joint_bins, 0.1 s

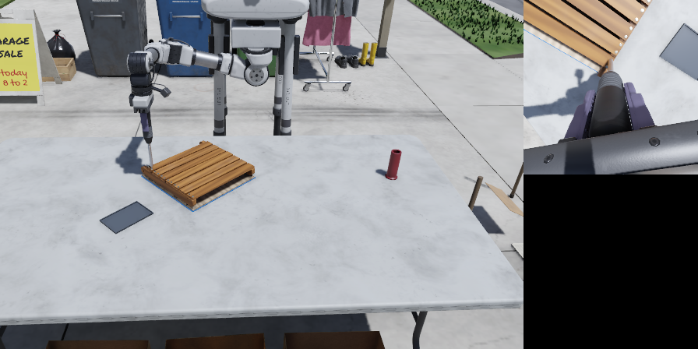R joints 89 104 -80 83 -77 101 -91, 633 -399 996, 0 0 -100, 100 -4 0, 34. Torso joints 570. Base. Camera 2082 -106 1727, -84 7 -54, 6 100 2

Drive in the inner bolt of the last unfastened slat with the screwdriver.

128 128 128 128 128 128 128 47 128 128 128 128
